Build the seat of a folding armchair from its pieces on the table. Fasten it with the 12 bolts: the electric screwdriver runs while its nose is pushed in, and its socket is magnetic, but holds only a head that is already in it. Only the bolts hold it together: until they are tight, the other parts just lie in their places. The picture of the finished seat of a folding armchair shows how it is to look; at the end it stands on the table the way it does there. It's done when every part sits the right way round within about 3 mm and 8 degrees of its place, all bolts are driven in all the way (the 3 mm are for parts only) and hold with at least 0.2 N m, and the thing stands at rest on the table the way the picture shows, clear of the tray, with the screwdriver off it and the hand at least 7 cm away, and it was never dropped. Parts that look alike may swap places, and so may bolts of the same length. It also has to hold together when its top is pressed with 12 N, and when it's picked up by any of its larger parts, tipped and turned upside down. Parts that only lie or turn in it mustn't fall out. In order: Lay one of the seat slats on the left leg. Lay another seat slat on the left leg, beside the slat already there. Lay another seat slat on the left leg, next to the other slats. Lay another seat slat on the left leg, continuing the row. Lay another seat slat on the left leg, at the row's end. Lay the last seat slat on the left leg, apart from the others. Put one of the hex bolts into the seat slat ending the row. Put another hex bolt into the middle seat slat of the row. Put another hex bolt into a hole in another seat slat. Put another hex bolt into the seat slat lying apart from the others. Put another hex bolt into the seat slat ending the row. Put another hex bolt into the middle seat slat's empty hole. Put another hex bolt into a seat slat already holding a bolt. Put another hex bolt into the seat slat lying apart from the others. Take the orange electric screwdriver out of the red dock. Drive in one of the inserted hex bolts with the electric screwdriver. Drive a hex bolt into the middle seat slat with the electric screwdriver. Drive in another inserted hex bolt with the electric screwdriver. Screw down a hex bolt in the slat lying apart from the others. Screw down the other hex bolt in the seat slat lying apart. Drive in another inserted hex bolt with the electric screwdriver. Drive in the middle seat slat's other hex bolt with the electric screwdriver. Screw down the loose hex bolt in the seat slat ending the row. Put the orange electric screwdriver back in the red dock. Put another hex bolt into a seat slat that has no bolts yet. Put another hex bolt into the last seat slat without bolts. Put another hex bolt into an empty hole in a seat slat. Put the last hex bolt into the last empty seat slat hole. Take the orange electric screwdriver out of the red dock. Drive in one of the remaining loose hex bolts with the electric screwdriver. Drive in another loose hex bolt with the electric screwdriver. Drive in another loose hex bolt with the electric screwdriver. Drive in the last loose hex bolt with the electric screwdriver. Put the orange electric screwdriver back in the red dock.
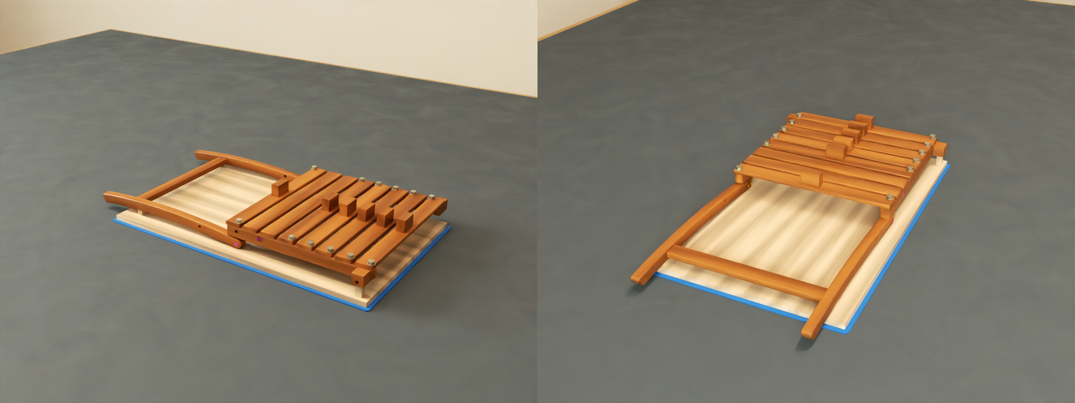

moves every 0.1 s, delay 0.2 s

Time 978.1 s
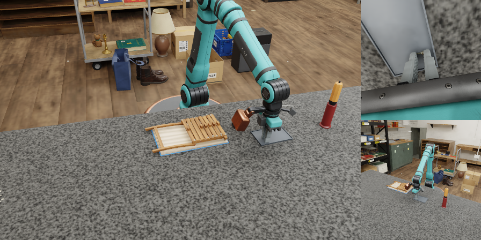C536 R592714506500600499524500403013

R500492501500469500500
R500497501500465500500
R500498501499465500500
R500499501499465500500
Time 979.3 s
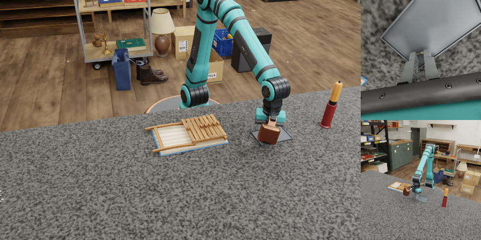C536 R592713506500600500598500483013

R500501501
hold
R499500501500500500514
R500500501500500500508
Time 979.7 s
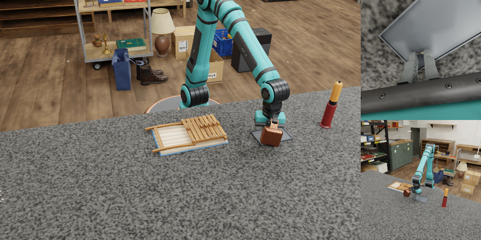C536 R592714506500600500599500488013

hold
hold
hold
hold
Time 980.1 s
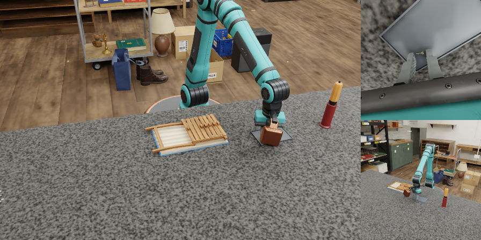C536 R592714506500600500599500488021

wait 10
R500498501
R500496500
R500489501498505500500
R500482501497511500503
R500482501495521501503
R500488500494528502494
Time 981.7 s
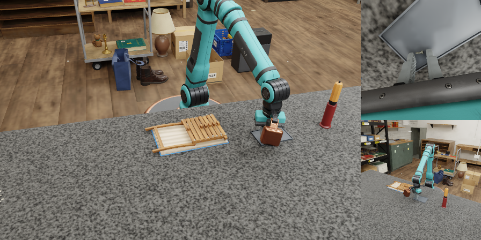C536 R592713506500600499599500484023

R500494499494533503500
R500495500494534503496
R501494501494535504500
R501494502494534505500
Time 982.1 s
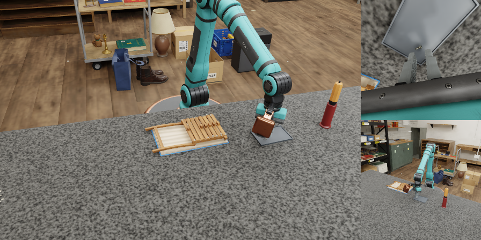C536 R592708505495600492586500450016

R500494501495534506500
R500495502496534507497
R500495502497535507507
R500495503498535507500
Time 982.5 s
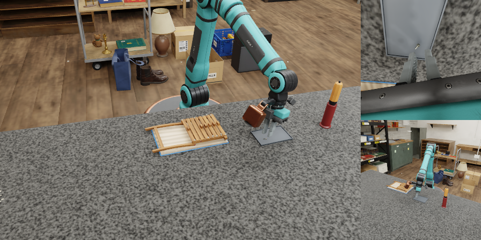C536 R592706506484598489556500417013

R500494503498534507500
R499495504499533507500
R499499503500528506500
R499503503501522505503
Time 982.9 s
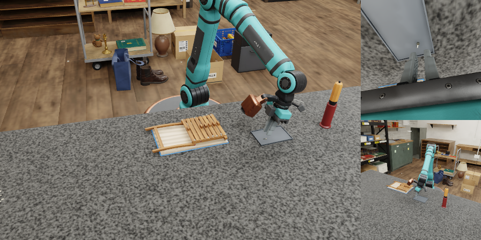C536 R592705506473596494519500402013

R500503502501512503500
R500501502501505501495
R499500501500501500500
R499499501
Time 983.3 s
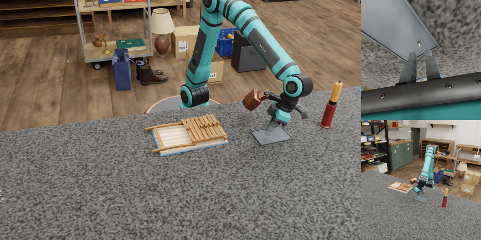C536 R592706507466594504488500401016

hold
hold
hold
hold
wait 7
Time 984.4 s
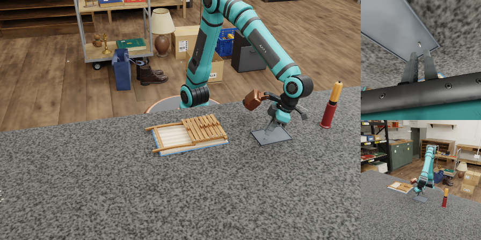C536 R592706507466594504488500401011

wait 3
R499500501500500503500
R499502501501500510500
R499505501502500517500
R499506500503500521500
R499507500503500521500
R499506500502500521500
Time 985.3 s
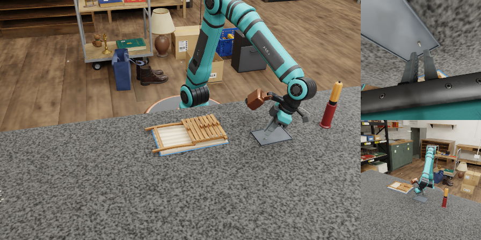C536 R592707508453588505488500401011

R499506501502500521500
R499506501503500522500
R499506501503500519500
R499506500
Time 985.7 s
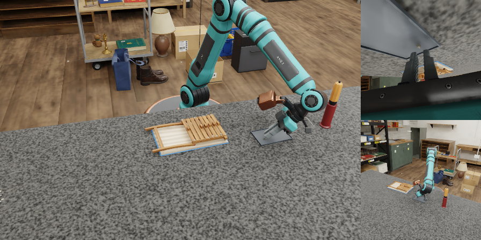C536 R592709507433574508488500401011

R499504501500500504500
R499502501
hold
hold
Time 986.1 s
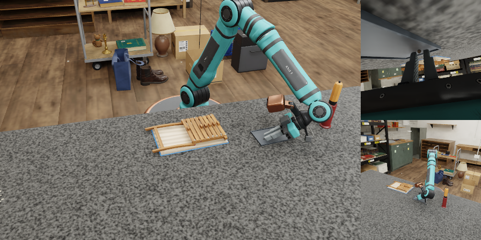C536 R592712507422562509488500401011

R499500501500500500488
hold
hold
hold
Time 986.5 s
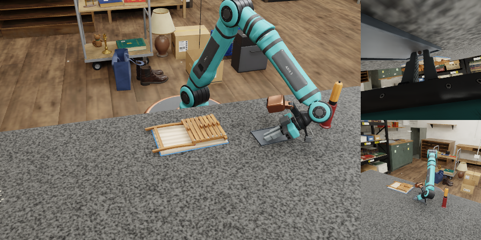C536 R592712507422561509488500401006

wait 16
R499498501
R497487502500501498500
R492474505499503496500
R478471513498510488500
R463477522496517480500
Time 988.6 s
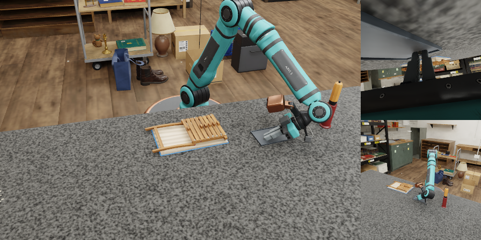C536 R591710508422562510488500401006

R453485527493523474500
R453490529491524473500
R455493528489524474500
R455494526487524475500
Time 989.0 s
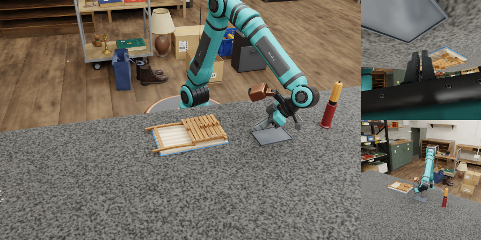C536 R578703516444581520466499406006

R454494525484524476500
R454493524483524478500
R454494523481524479500
R453494522480524481500
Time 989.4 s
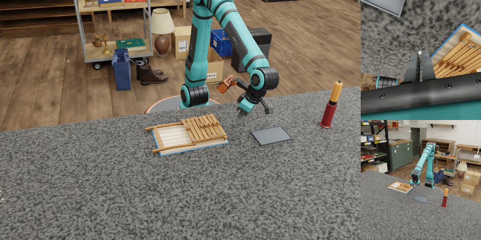C536 R561701526480597516438500422006

R451495521478524483500
R449496520477524485500
R448498519475524487500
R448499519475523489500
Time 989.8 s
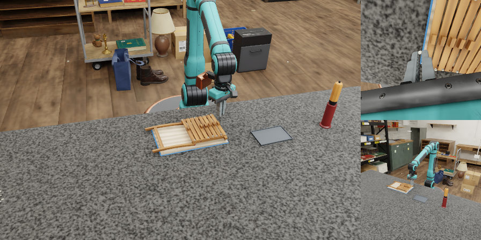C536 R543700534506599491416500445006

R459507515480518493500
R473516510487512497500
R487516505494506499500
hold
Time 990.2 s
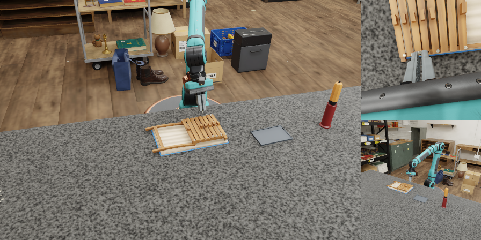C536 R526701540513591460405500469006

hold
hold
hold
hold
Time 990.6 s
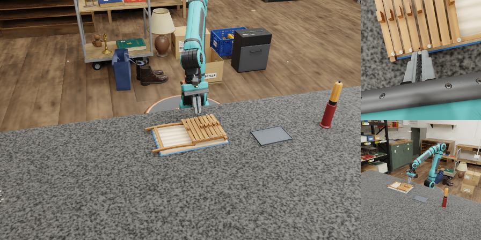C536 R524704541512589457404500473006

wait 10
R500500499
R501500497
R501501495
R501500496
R501500498
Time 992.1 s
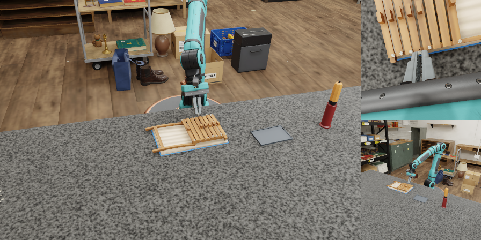C536 R524705540512589457404500472006

hold
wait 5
R500500501
R500501501
R500501500
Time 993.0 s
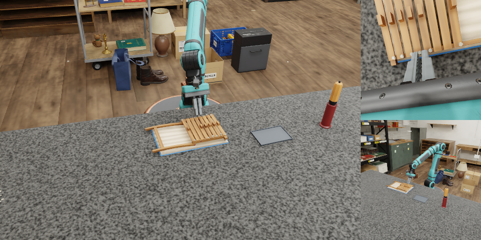C536 R524705539512589457404500472006

R500501500
R500500501
R500500502
R499499502
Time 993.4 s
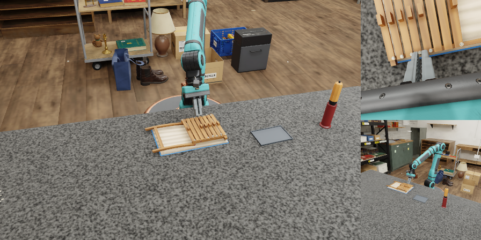C536 R525706539512589457404500472006

hold
R499499500
R500500500
hold
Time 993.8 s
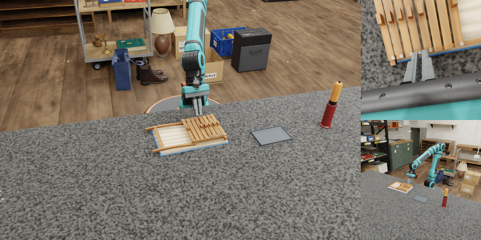C536 R524706539512589457404500472006

R501500501
R500500501
R499500501
hold
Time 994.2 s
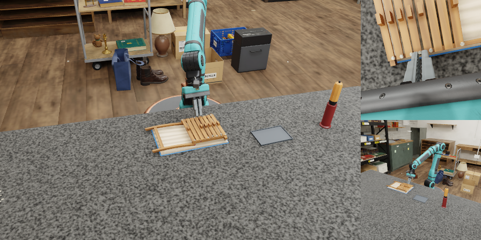C536 R525706539512589457404500472006

hold
hold
hold
hold
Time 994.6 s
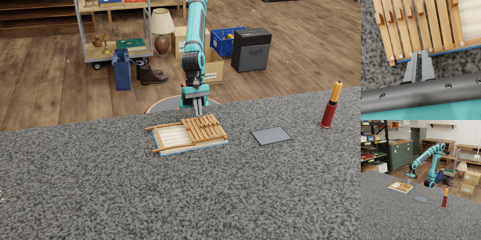C536 R525706539512589457404500472006

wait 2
R499500501
R499501501
hold
R499499501
R499499501
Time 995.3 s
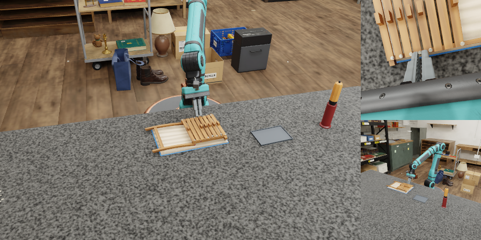C536 R524707539512589457404500472006

hold
R499500501
R500500500
hold
